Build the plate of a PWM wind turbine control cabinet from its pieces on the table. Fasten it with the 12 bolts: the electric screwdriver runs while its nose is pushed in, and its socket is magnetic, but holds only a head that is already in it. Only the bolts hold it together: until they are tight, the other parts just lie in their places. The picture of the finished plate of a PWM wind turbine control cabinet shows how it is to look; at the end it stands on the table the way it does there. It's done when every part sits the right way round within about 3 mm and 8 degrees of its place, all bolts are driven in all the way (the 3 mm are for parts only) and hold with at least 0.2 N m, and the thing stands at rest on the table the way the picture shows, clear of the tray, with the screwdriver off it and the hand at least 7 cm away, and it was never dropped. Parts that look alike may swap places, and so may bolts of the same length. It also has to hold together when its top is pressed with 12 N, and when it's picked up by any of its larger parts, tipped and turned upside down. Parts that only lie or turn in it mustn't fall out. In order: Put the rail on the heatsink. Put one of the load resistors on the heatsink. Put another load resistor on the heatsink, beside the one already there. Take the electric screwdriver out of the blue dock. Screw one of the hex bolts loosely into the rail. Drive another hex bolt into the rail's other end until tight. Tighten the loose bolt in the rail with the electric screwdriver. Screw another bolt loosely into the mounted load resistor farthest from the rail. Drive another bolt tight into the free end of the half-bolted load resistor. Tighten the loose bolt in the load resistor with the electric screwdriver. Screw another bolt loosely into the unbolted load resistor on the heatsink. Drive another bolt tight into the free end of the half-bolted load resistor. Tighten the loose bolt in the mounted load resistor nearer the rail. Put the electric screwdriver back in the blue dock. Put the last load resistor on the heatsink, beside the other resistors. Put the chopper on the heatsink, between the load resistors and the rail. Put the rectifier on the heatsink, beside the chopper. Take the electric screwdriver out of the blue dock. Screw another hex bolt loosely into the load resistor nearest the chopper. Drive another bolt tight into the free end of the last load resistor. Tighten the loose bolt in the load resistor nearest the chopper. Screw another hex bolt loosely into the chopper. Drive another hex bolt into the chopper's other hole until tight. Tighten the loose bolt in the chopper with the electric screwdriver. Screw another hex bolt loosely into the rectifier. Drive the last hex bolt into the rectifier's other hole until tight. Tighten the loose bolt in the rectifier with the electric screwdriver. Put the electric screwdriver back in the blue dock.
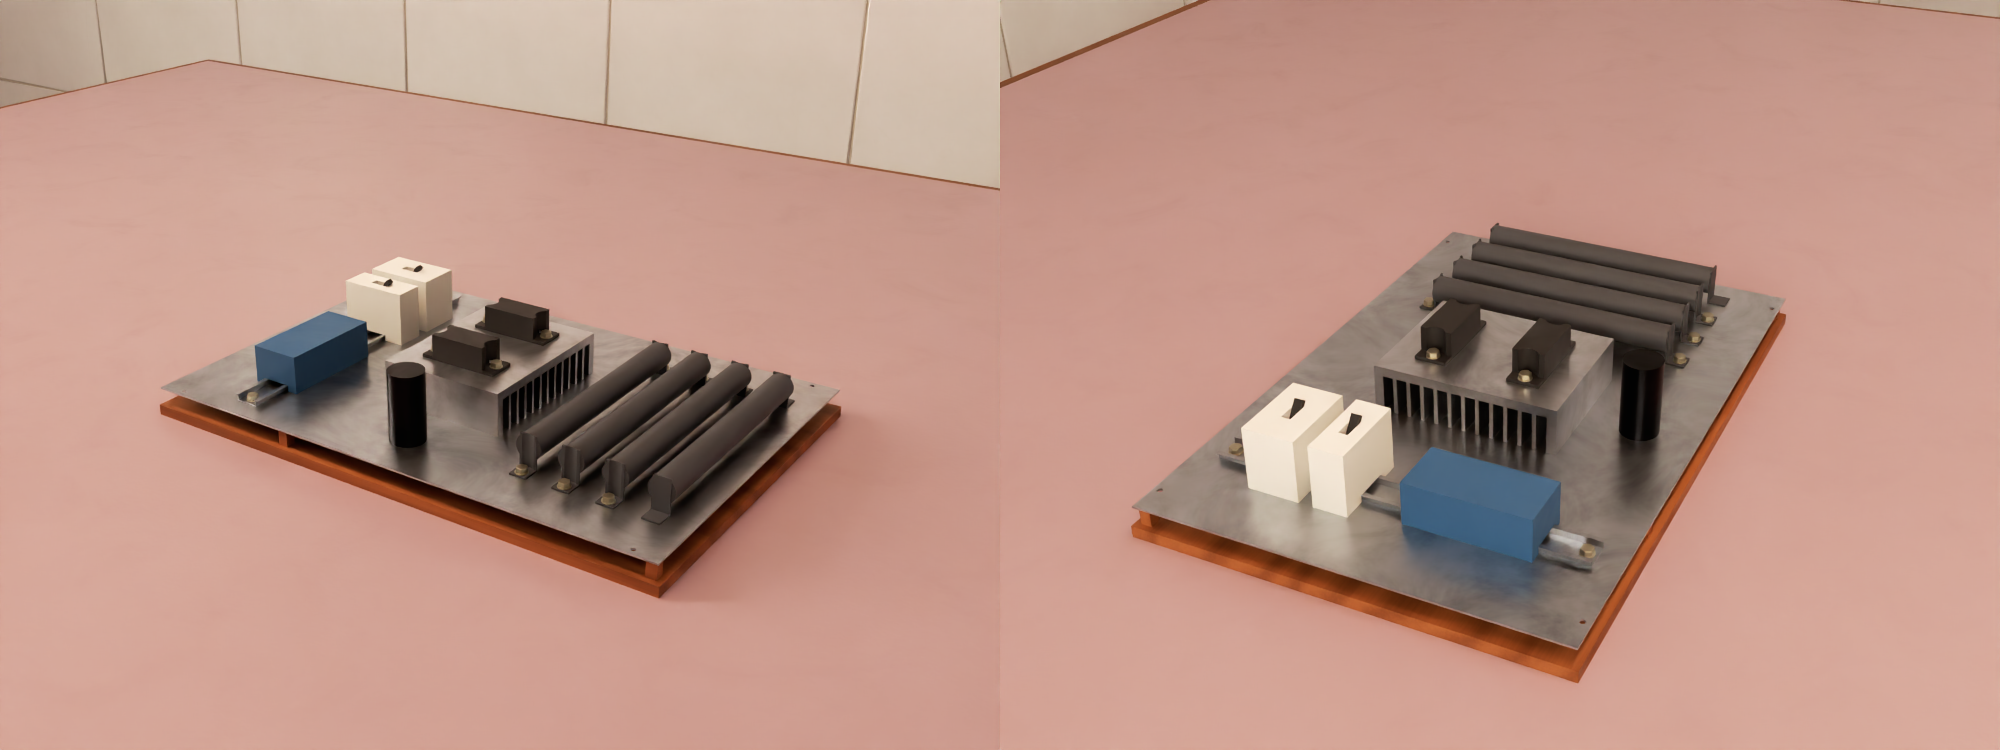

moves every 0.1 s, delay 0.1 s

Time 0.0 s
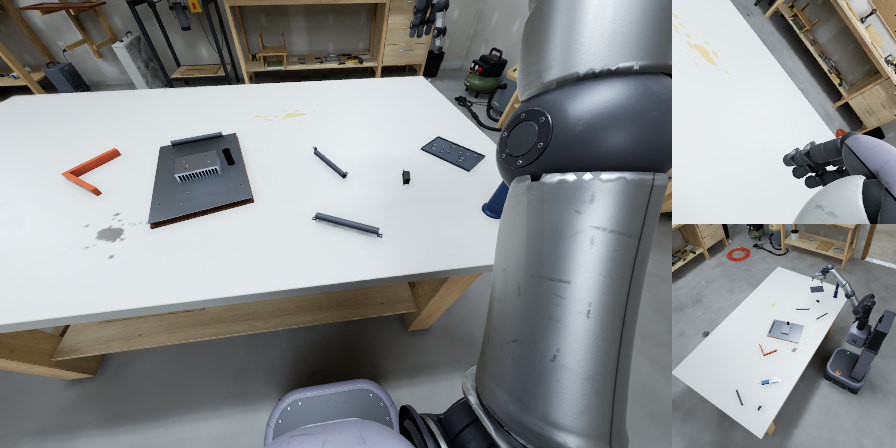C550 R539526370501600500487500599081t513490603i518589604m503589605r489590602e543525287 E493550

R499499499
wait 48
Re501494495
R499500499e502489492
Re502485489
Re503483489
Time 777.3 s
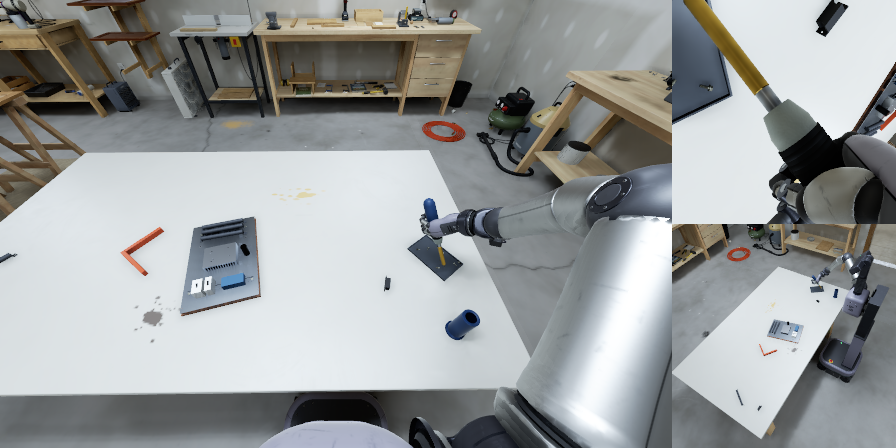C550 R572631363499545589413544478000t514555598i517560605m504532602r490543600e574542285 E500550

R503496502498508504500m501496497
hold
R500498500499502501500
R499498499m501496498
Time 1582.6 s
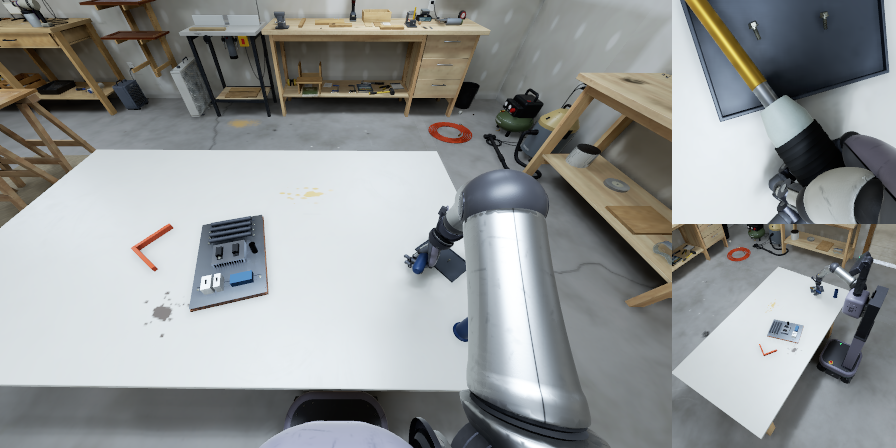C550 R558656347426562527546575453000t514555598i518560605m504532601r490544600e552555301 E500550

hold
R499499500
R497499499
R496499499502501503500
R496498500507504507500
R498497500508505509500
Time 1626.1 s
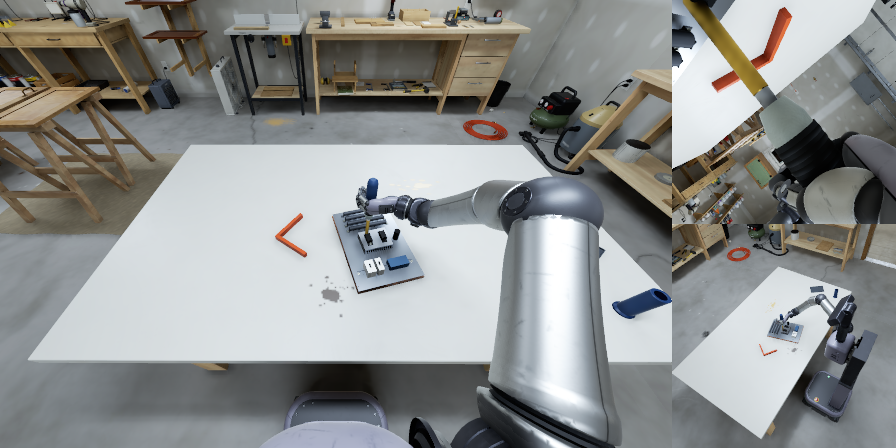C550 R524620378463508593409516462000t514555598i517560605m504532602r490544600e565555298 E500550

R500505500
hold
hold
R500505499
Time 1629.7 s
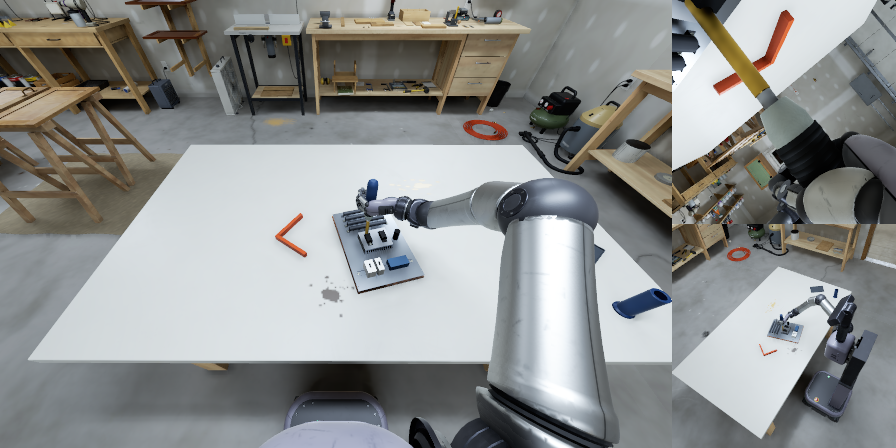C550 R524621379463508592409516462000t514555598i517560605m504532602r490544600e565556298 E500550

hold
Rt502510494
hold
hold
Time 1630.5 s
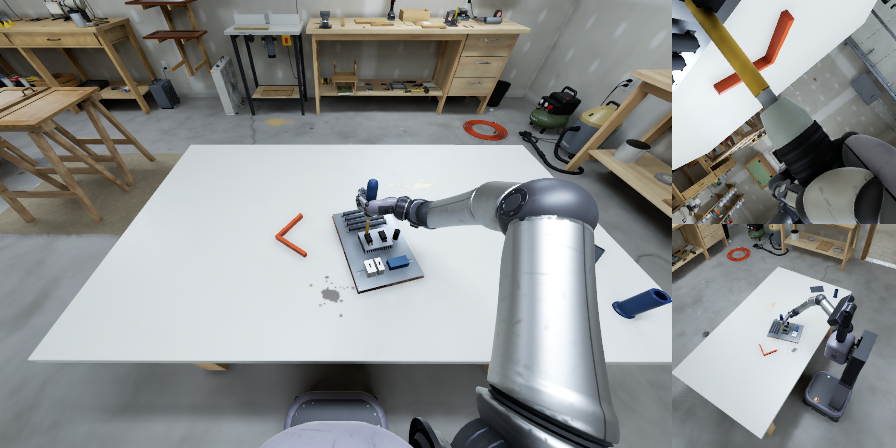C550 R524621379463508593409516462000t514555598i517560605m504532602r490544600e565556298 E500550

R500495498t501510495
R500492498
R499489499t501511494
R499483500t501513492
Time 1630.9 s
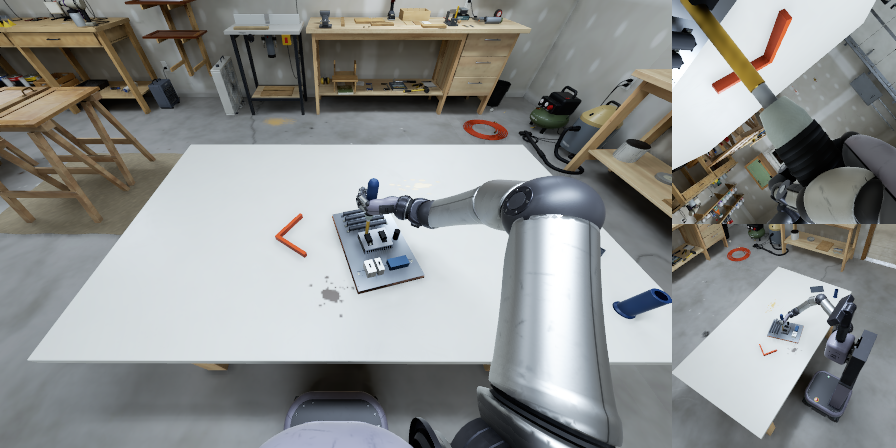C550 R524620378463509593409516462000t514553600i517559605m504533602r490544600e565554297 E500550

R498480499
R498483499
R498488500t501511494
hold
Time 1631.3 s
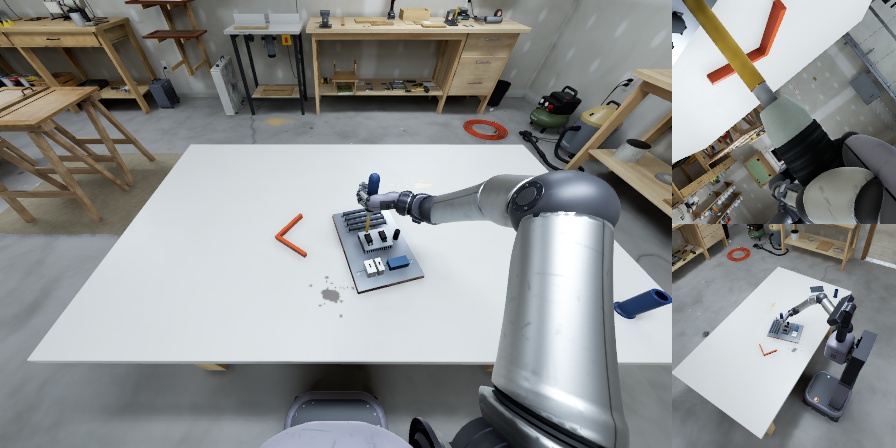C550 R524615378463507593409516462000t514555599i517560605m504533602r490544600e565551296 E500550

hold
Rt501513492
hold
hold
Rt501511493
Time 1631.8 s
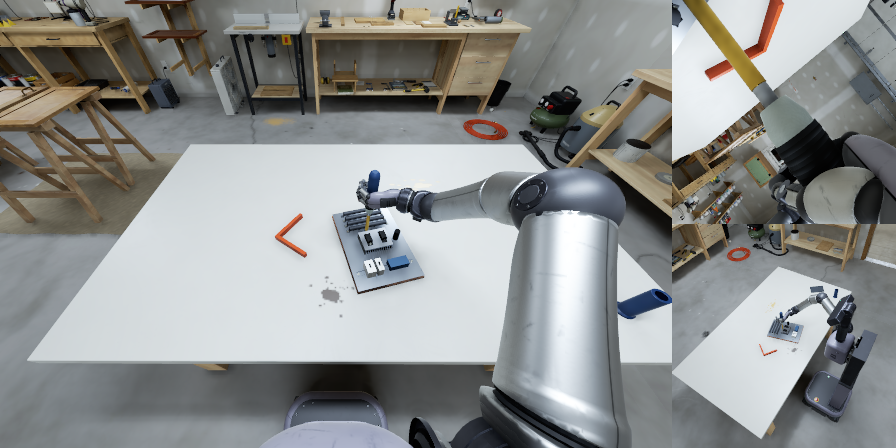C550 R524614378463507593409516462000t514555599i517560605m504533602r490544600e565550295 E500550

Rt501511494
R499499498
R499499497
R501499491498500498500t501513492
R502499482496500496500
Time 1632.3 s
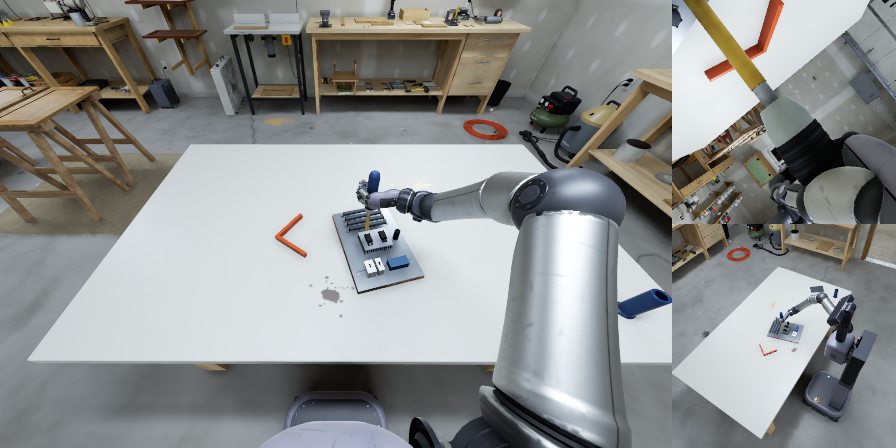C550 R524614378463508593409516462000t514553600i517560605m504533602r490544600e565550295 E500550

R505500469493500492500e507476485
R508501455491500489500t501511493
R510502445489500486500
R511504440487500485500
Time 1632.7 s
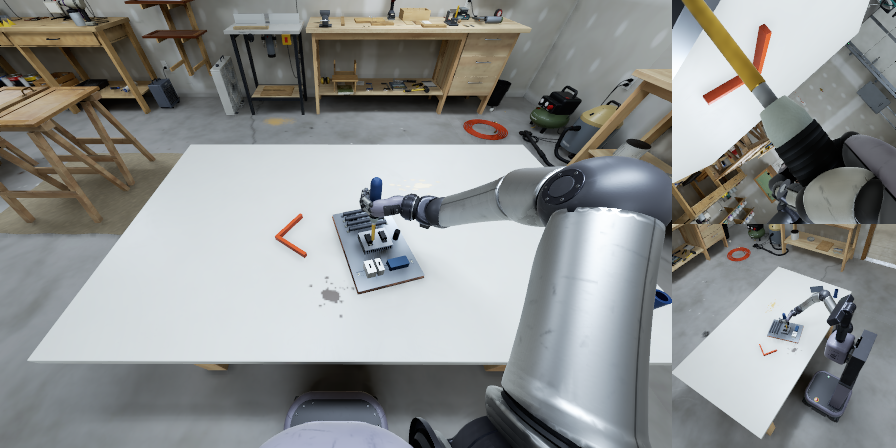C550 R526615368464517592410521461000t514555598i517560605m504533602r490544600e567544291 E500550

R510504443488500486500t501510494
R508503451489500488500m500497498
R505502463492500491500
R502501477494500494500
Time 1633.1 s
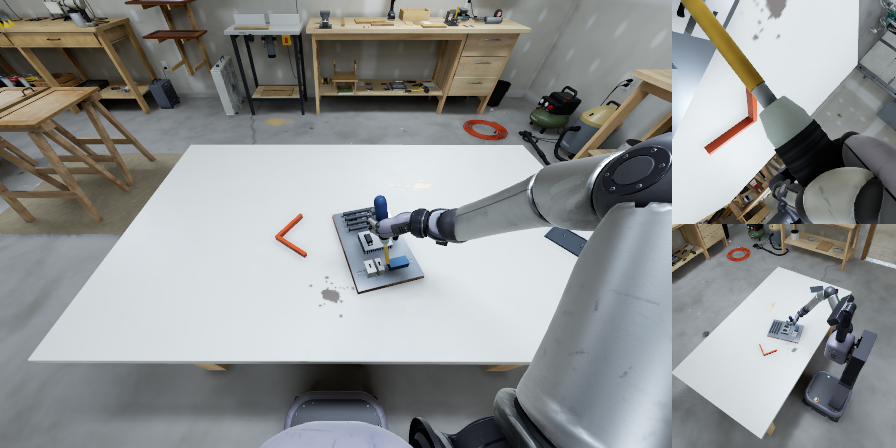C550 R529617351468533589414529458000t514555598i517560605m504533602r490544600e566533283 E500550

R500501488m500497499
hold
hold
hold
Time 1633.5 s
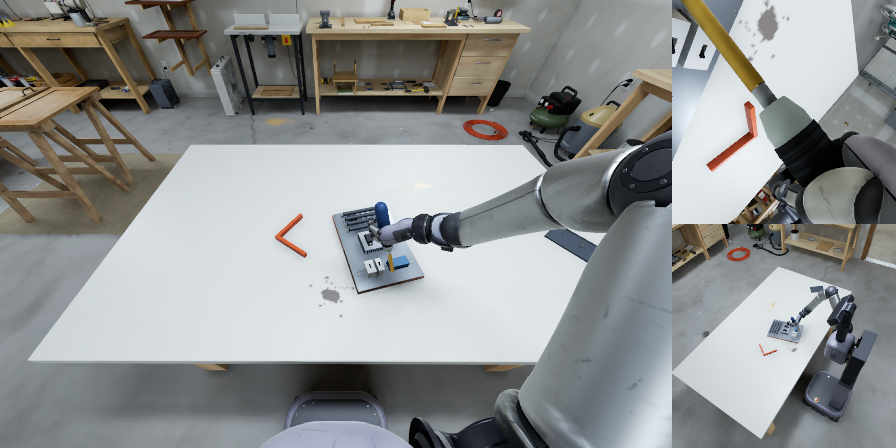C550 R530618347469537588415531457000t514555598i517560605m504533602r490544600e565529280 E500550

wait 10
Rm500496497
hold
hold
Rm500497499
hold
R499498500500500500500
R499498502501500501500
R498496509503500504500t500510494
R496493518506500508500
R495491527509500511500
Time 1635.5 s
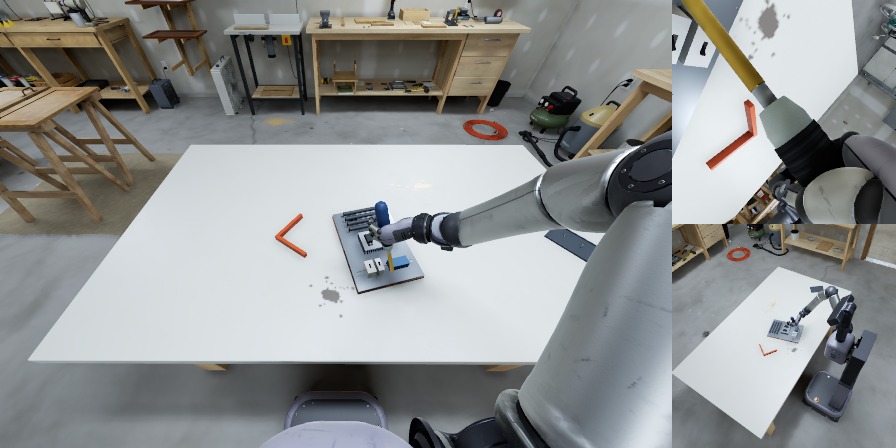C550 R529617348469536588415530458000t514555598i517560605m504533602r490544600e565530281 E500550

R496490533511501514500
R495490536512501515500m500496497
R495492536513500515500
R496499530511500512500
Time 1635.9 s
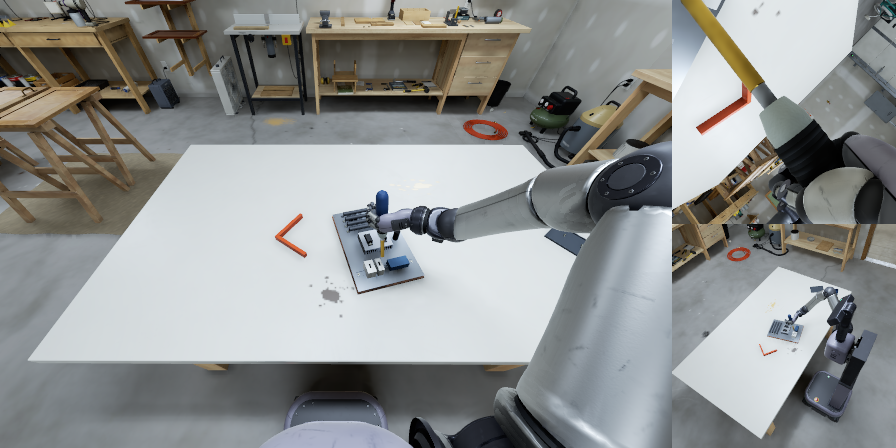C550 R528614358465521591411522461000t514555598i517560605m504532602r490544600e569537285 E500550

R496506522508500508500m500497499
R497508513504501505500
R497507507
hold
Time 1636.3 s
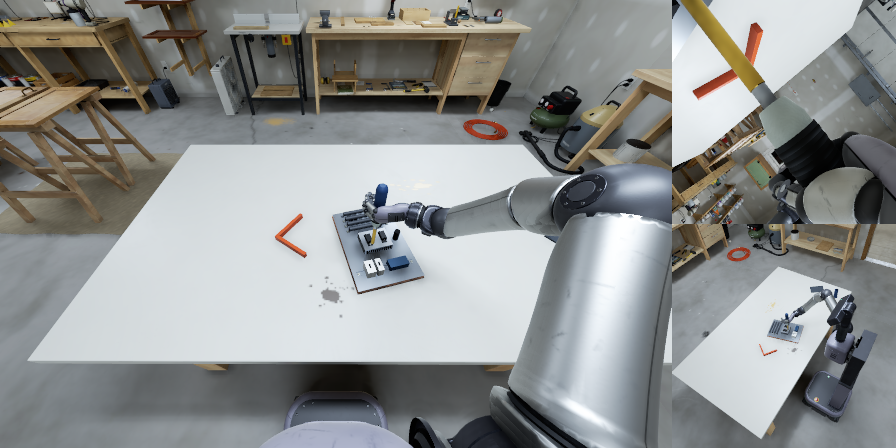C550 R527615366463508593409516463000t514555598i517560605m504532602r490544600e571546290 E500550

R499501500500500500500m500496497
hold
R499499499
hold
Rm500497499
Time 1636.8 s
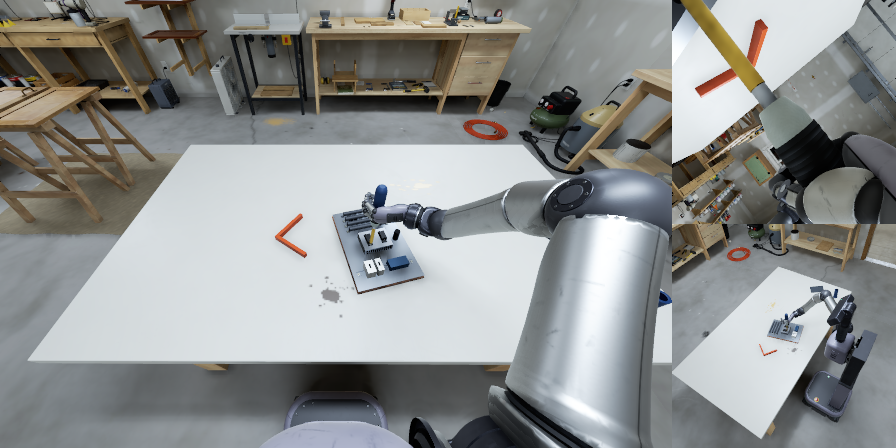C550 R527616367464507593408516463000t514555598i517560605m504532601r490544600e571548291 E500550

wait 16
Rm500496497
hold
hold
hold
Rm500497499
hold
hold
hold
R499499499
R499500499
R499501499
R498503499
R498504500
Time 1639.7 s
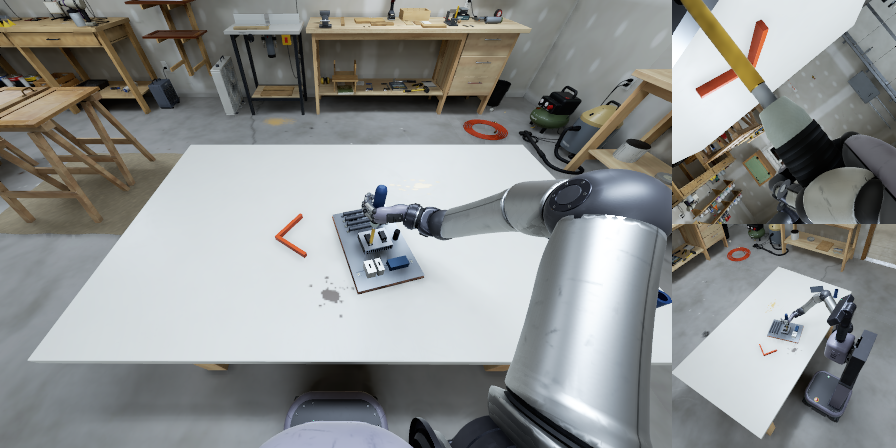C550 R527617368464507593408516463000t514555598i517560605m504532602r490544600e571548291 E500550

R498503500
R498502500
hold
R499499499
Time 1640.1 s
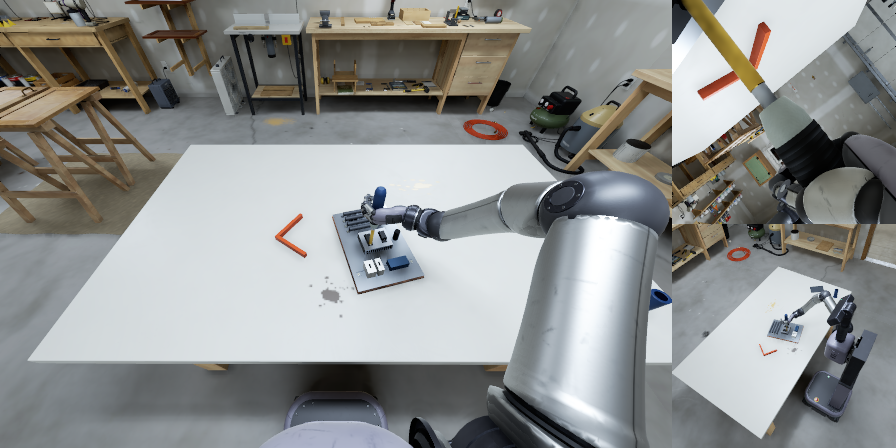C550 R526618368464507593408515463000t514555598i517560605m504532602r490544600e570549292 E500550

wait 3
Rm501496497
hold
R499499499
Rt502510494m500497499
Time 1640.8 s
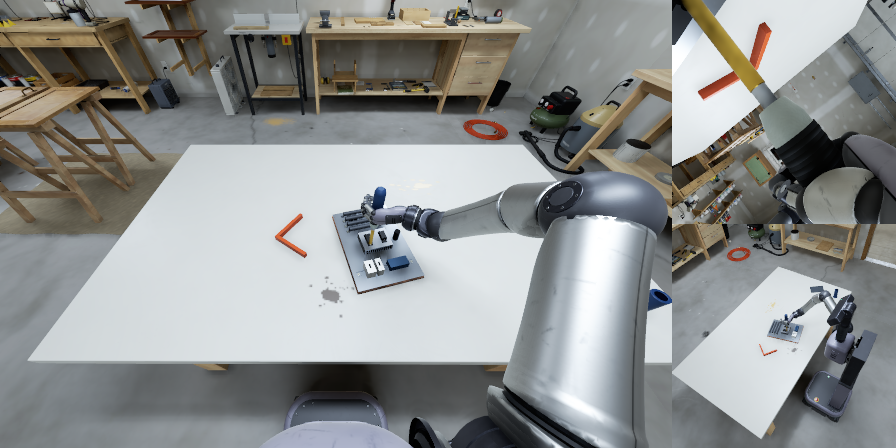C550 R526618368464507593408516463000t513555598i517560605m504532601r490544600e570549292 E500550

R499501499m500498500
R499502499
R499503499t501510495m501496498
R499503500m501495497
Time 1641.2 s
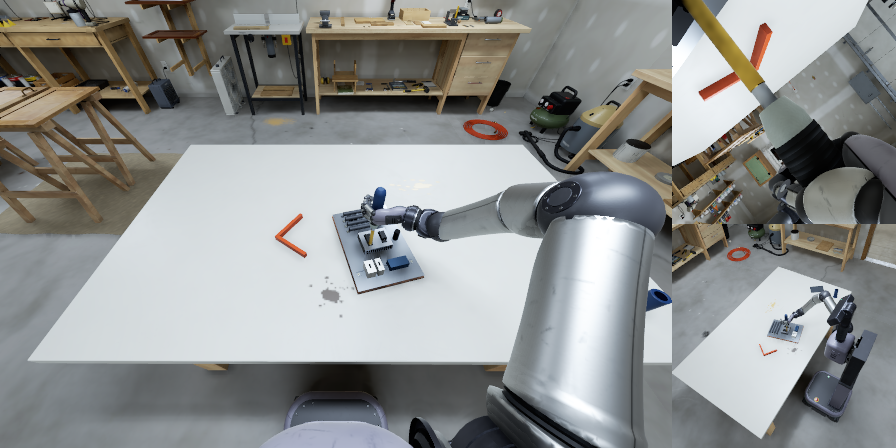C550 R526619368464507593408516463000t514555598i517560605m504533602r490544600e570550292 E500550

R499504500t501511494
R499505500t502515491i500495498m501496497
R499506500i500495499
R499506500
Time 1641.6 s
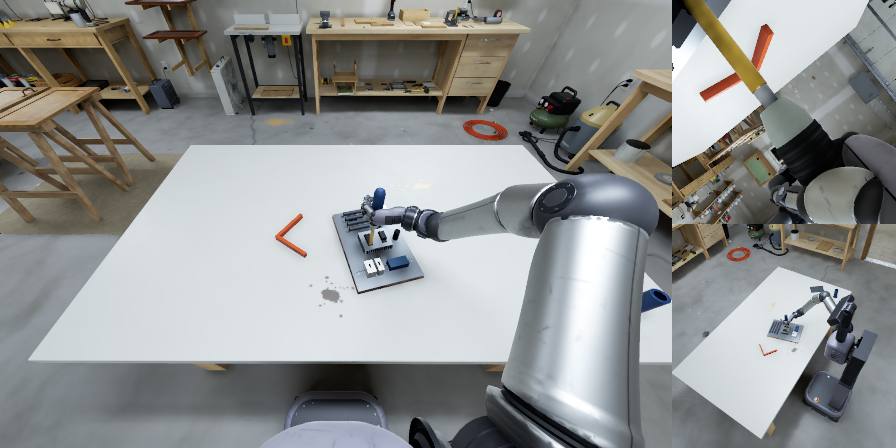C550 R526620369464507593408516463000t513553600i517559604m504532602r490544600e570550293 E500550

R499506500t502512493m501496498
R499506500
R499505500
R499505500
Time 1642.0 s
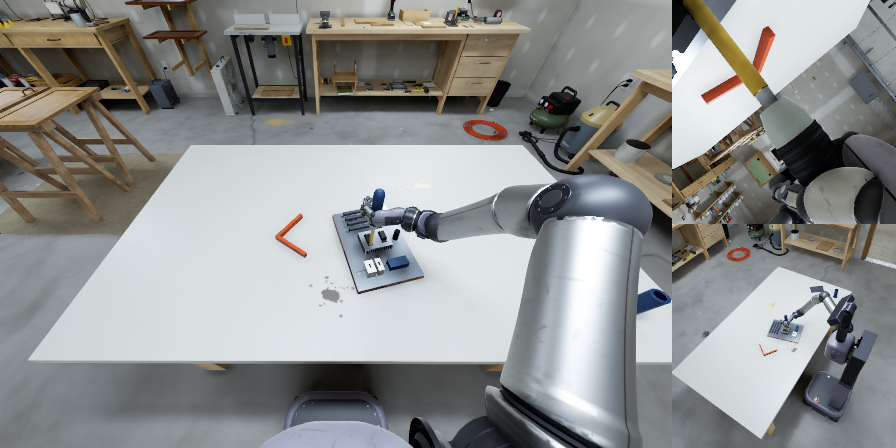C550 R526621369464508593408515463000t513554599i517560605m504533602r490544600e570551294 E500550

R499505500t503512493
R500506500
hold
R500506500
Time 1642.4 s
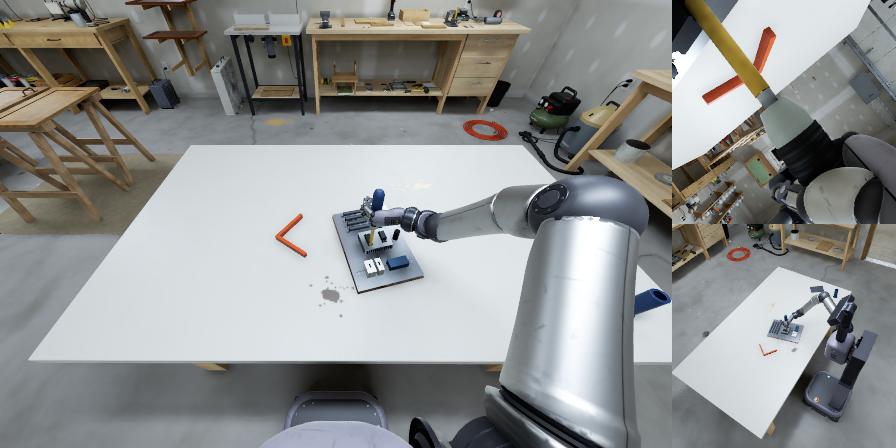C550 R526621369464508593408515463000t513554599i517560605m504533602r490544600e570552294 E500550

hold
hold
hold
hold
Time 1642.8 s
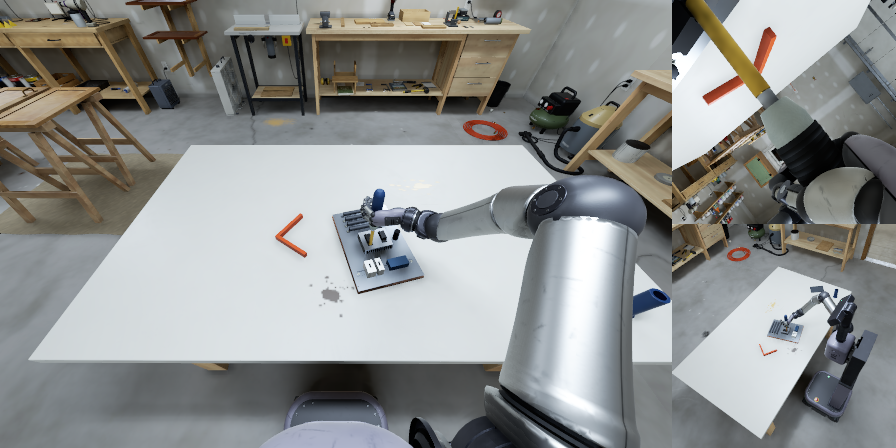C550 R527621369464508593408515463000t513554599i517560605m504533602r490544600e570552295 E500550

hold
hold
hold
hold
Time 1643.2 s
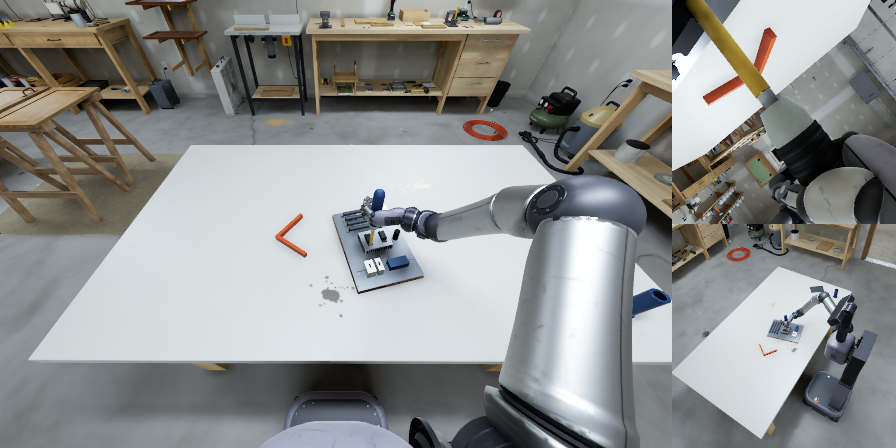C550 R527621369464508593408515463000t513554599i517560605m504533602r490544600e570552295 E500550

hold
Rt503513492
hold
hold
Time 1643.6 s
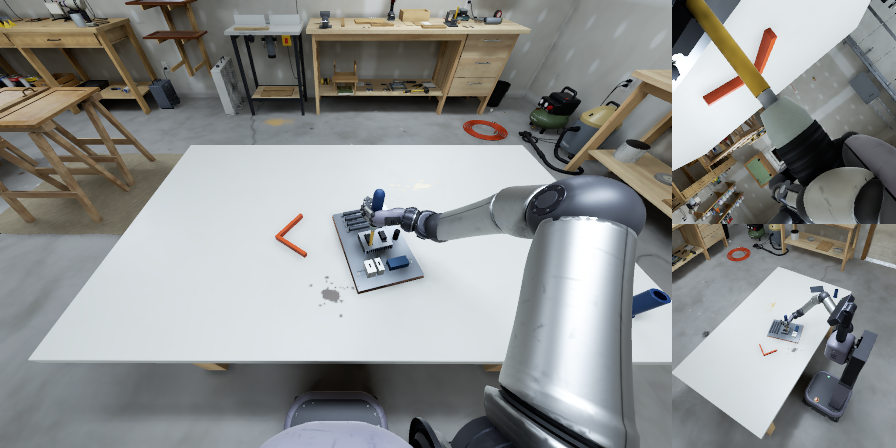C550 R527621369464508593408515463000t514554599i518560605m504533602r490544600e570552295 E500550

Rt503512493
hold
hold
hold
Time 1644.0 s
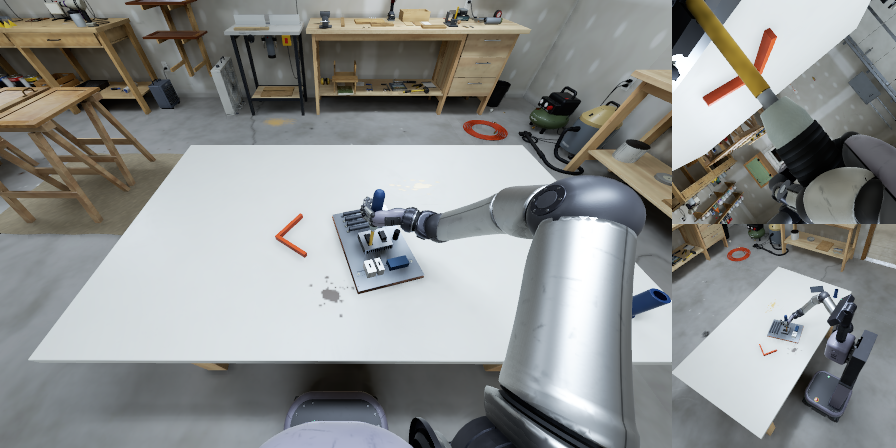C550 R526622369463508593409515462000t514554599i518560605m504533602r490544600e570552295 E500550

Rt503513492
hold
hold
hold
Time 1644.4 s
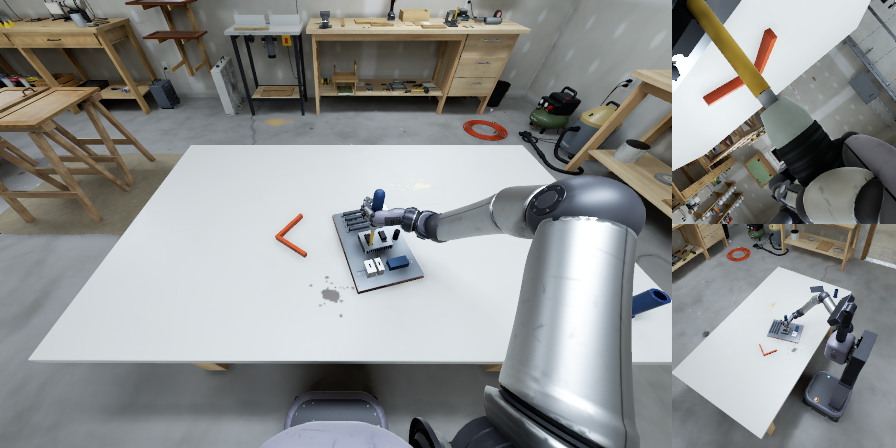C550 R527622369464508593408515463000t514554599i518560605m504533602r490544600e570552295 E500550

hold
Rt503512493
hold
hold
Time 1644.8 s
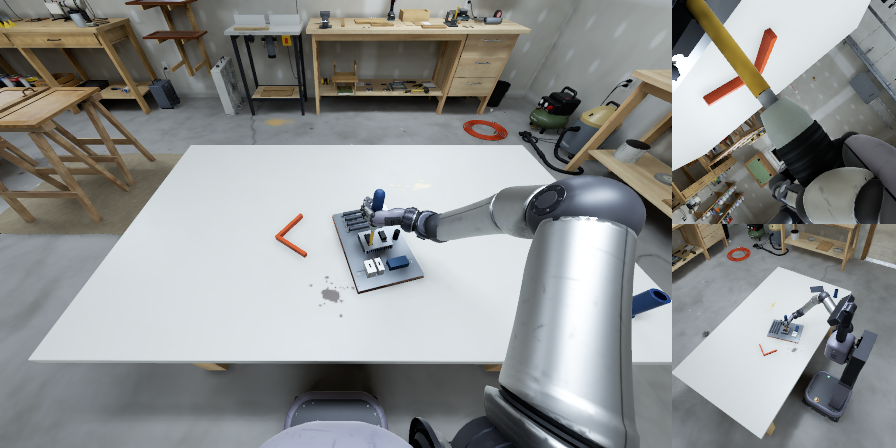C550 R527622369464508593408515463000t514554599i518560605m504533602r490544600e570552295 E500550

hold
hold
hold
hold
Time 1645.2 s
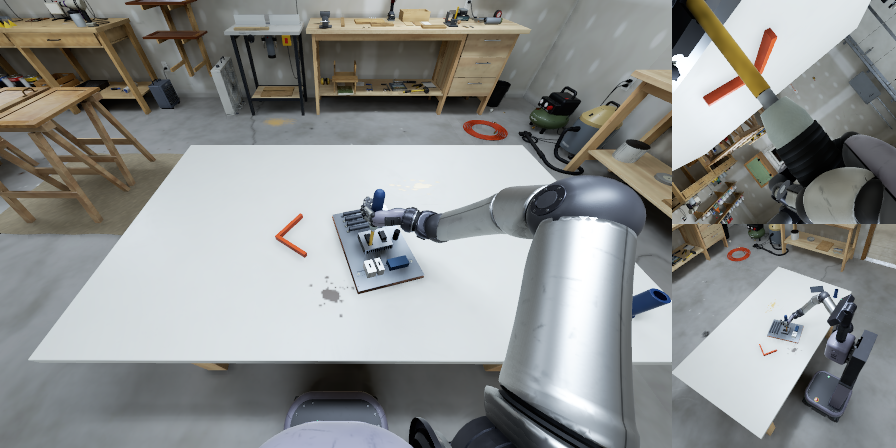C550 R527622369464508593408515463000t514554599i518560605m504533602r490544600e570552295 E500550

hold
hold
R500503499t503513492
R500502499
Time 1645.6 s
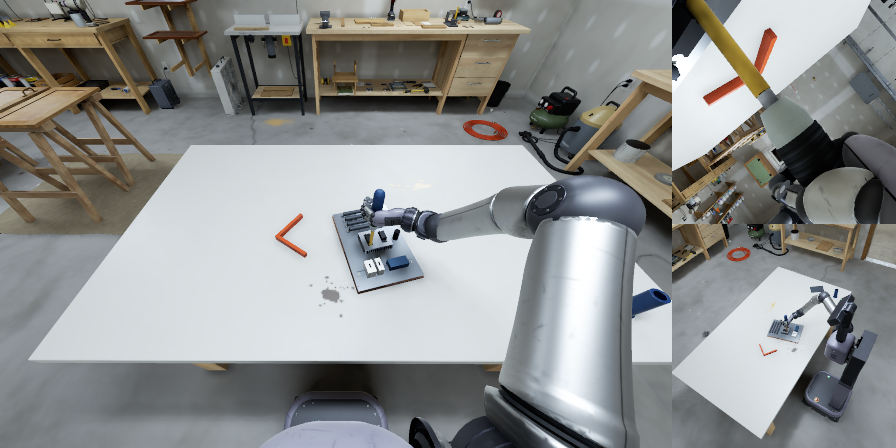C550 R527622369464508593408515463000t514554599i518560605m504533602r490544600e570552295 E500550

R500499499
R499497499t503512493
R499494498
R499492497
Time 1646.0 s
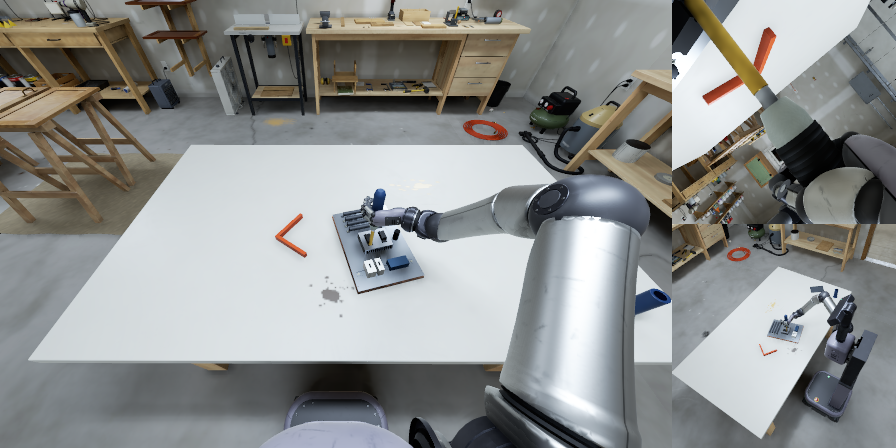C550 R527621369464508593408515463000t514555598i518560605m504533602r490544600e570551294 E500550

R500487497
R500482497e506490492
R499482496
R499485497t502513492
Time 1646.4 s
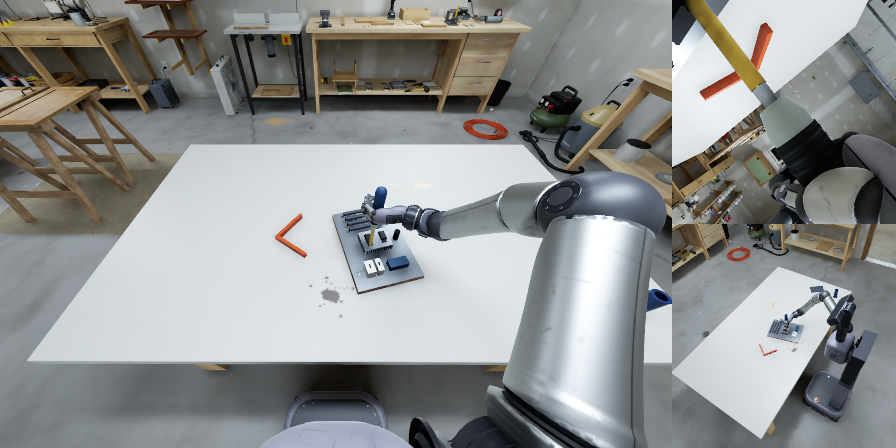C550 R527618368464507593408516463000t514554599i518560605m504533602r490544600e570549292 E500550

R500491498500500500500
hold
hold
hold
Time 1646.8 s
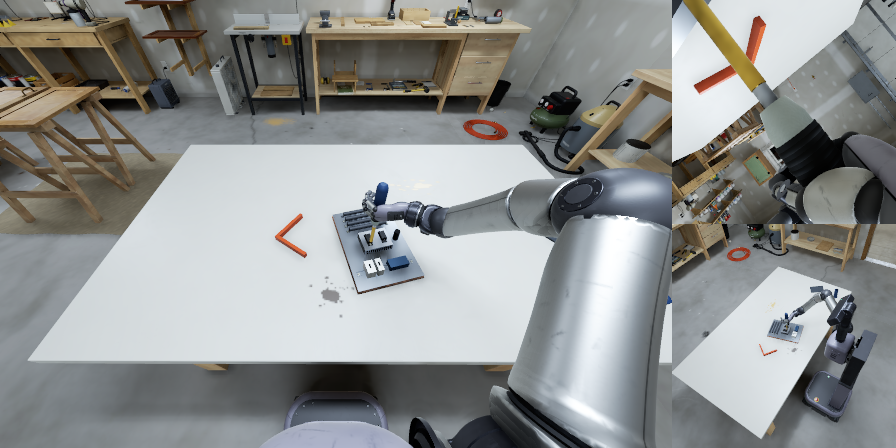C550 R527615368464507593408516463000t514555598i518560605m504533602r490544600e572547290 E500550

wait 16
Rm501495497
hold
hold
hold
hold
hold
hold
hold
hold
R498497499
R498494498
R498486498
R498476499
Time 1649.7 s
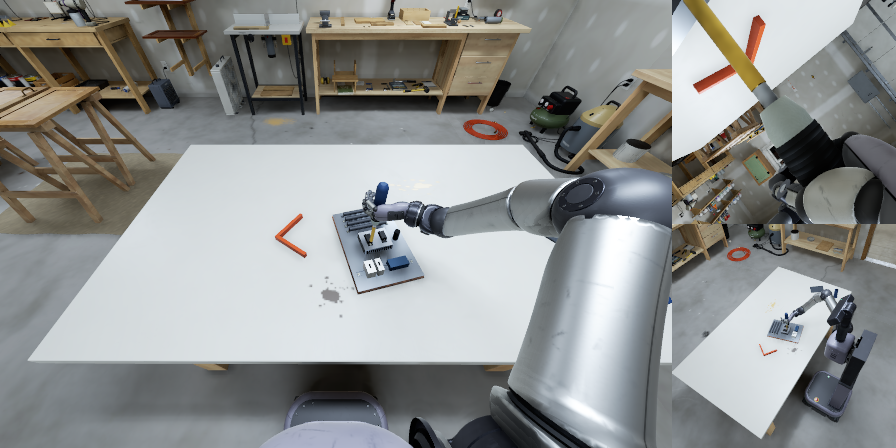C550 R527614367464507593408516463000t514555598i518560605m504532602r490544600e572547290 E500550

R499463499
R499454499
R499454499
R500461498
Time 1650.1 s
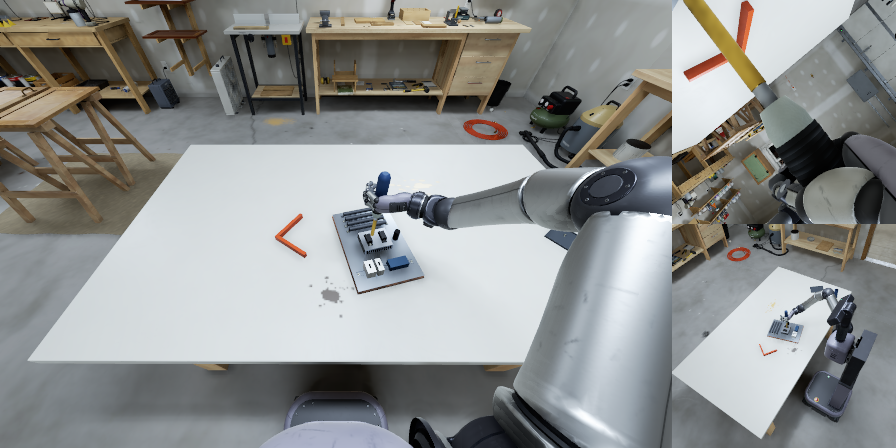C550 R527605367464507593408516463000t514555598i518560605m504532602r490544600e571540286 E500550

R500474499
R499484499
hold
hold
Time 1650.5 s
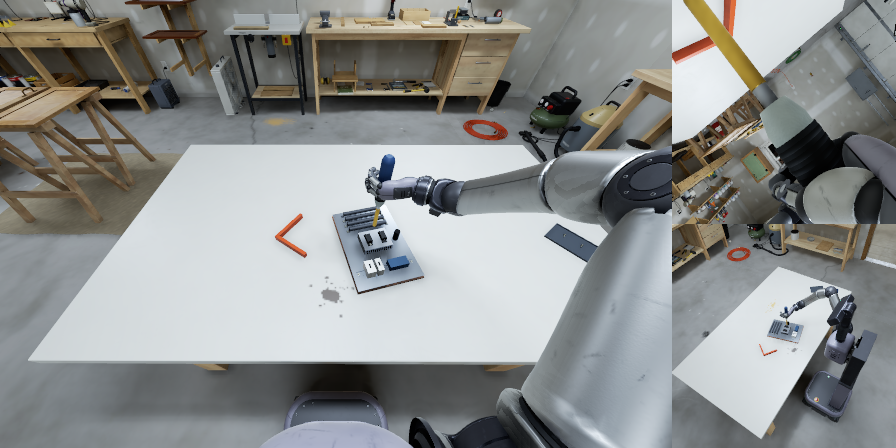C550 R527595367464507593408516463000t514555598i518560605m504532602r490544600e570535282 E500550

hold
hold
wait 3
B500498500
B501493500
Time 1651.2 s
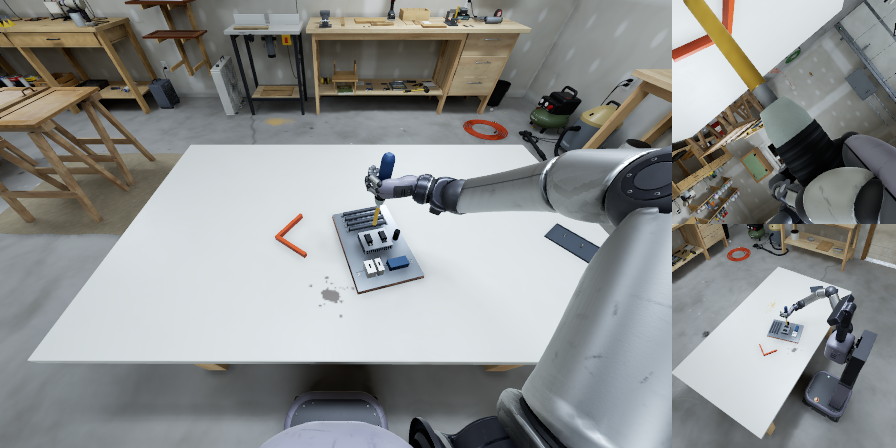C550 R527594367464507593408516463000t514555598i518560605m504532602r490544600e570534282 E500550

B502485500
B502477500
B503469500
B504461500
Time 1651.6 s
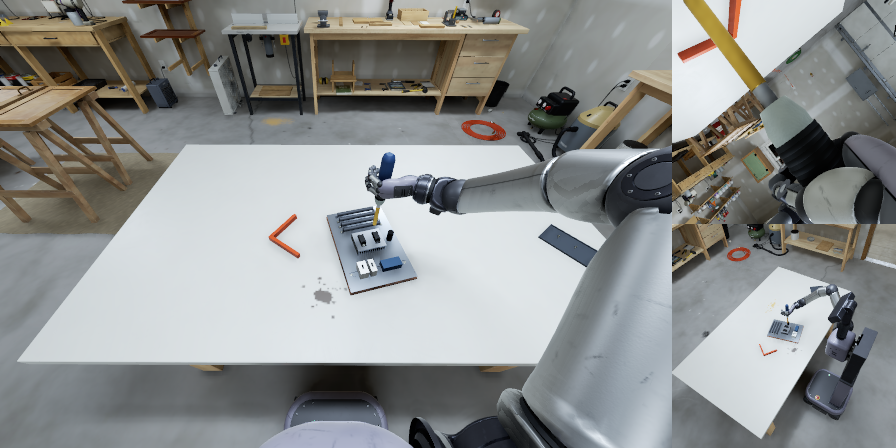C550 R527594367464507593408516463000t514555598i518560605m504532602r490544600e569534282 E500550

B505454499
Ri499494499 B505448499
R501499499 B506443500
B506438500
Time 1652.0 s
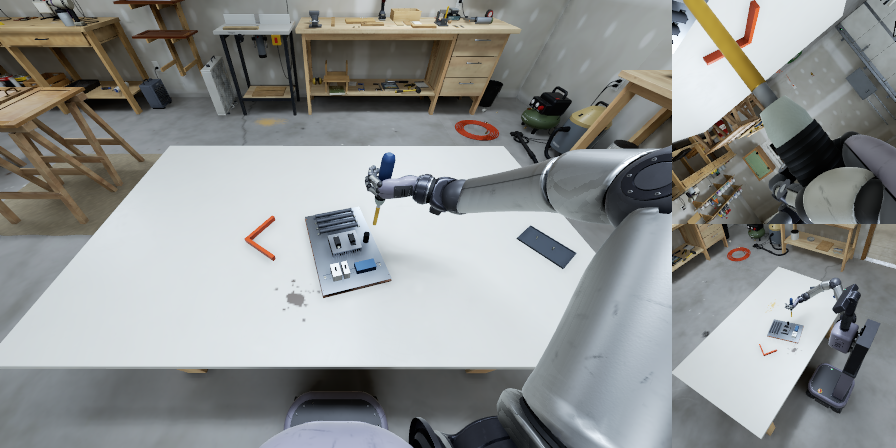C550 R527594367464507593408516463000t514555598i517560605m504532602r490544600e567534282 E500550

B506434500
B507432500
B508431499
B507430499
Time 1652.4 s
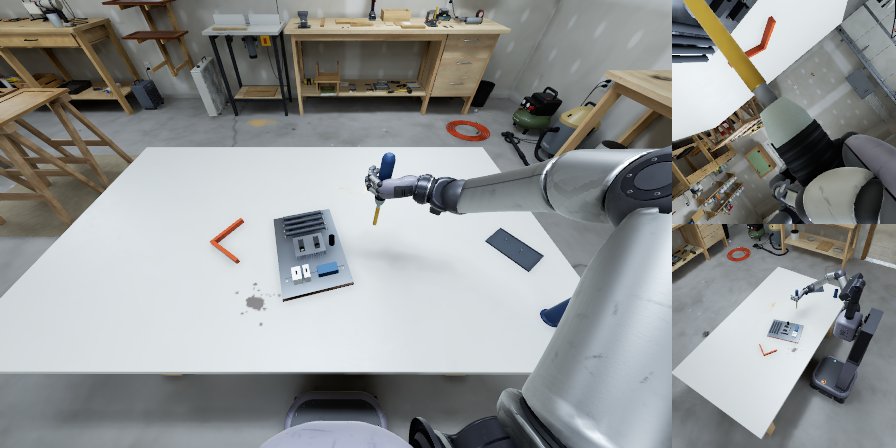C550 R527594368464507593408516463000t514555598i517560605m504532602r490544600e566534282 E500550

B507430500
B507431500
B507434499
B506438499
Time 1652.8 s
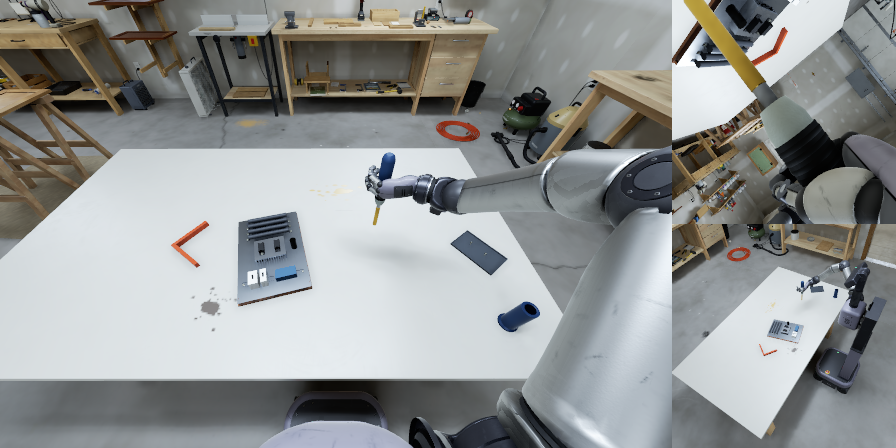C550 R527595367464507593408516463000t514555598i517560605m504532602r490544600e566534282 E500550

B506442500
B505447500
B505453500
B504460500
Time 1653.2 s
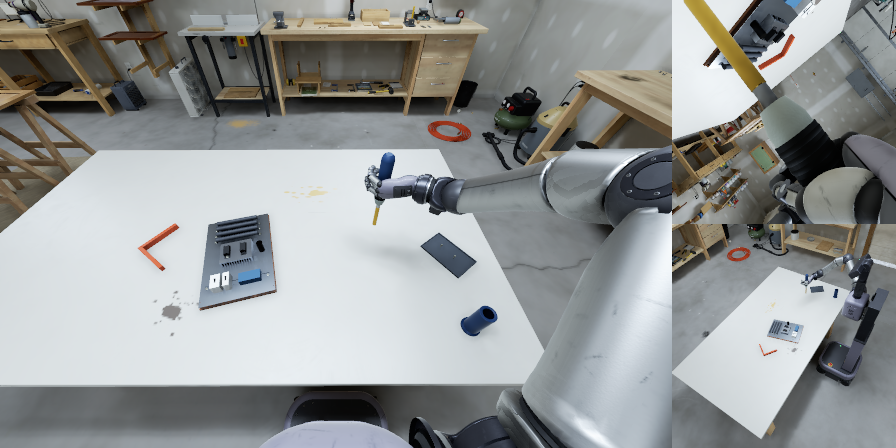C550 R527595367464507593408516463000t514555598i517560605m504532602r490544600e567534282 E500550

B503467500
B502475500
B502483500
B501492500
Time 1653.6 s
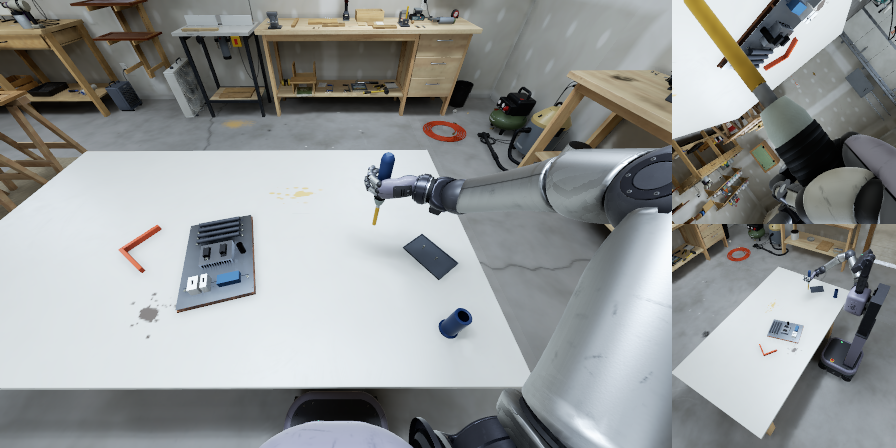C550 R526595367464507593408516463000t514555598i517560605m504532602r490544600e568534282 E500550

hold
hold
hold
hold
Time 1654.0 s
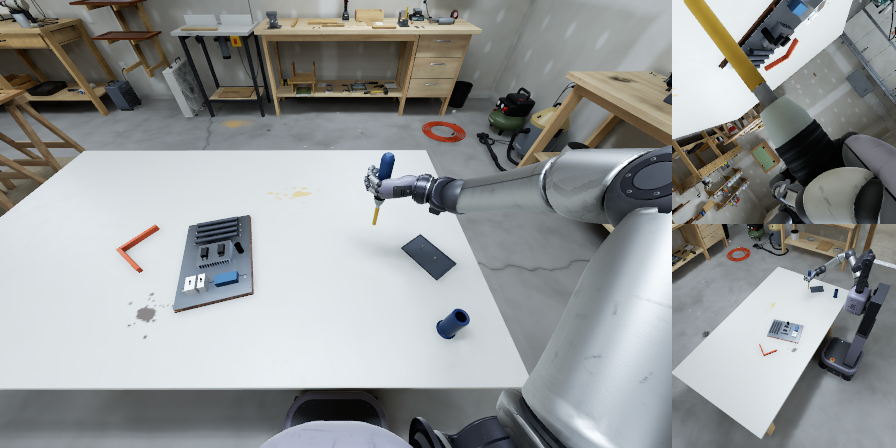C550 R527594367464507593408516463000t514555598i517560605m504532602r490544600e570534282 E500550

hold
hold
hold
hold
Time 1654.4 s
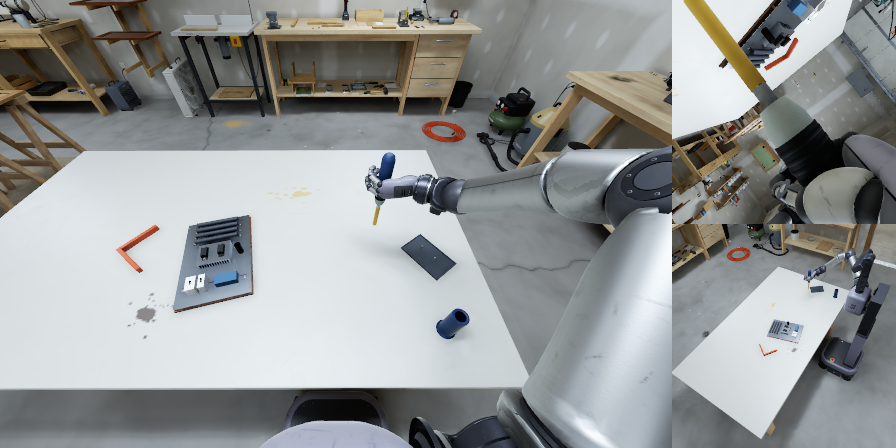C550 R527595367464507593408516463000t514555598i517560605m504532602r490544600e570534282 E500550

hold
hold
Ri500494499
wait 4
R500499498
R505502496499500498500
R513507492497499496500
R525514488496498494500
